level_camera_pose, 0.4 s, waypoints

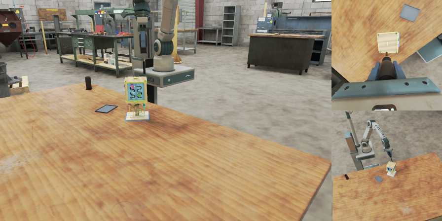R -109 116 1201, 2 98 -21, -11 21 97, 37. Base. Camera 1231, 0 35 94, 100 0 0
R473529550502598479489521597037 B500500500

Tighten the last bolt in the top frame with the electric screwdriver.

R472529554500600499489501599027
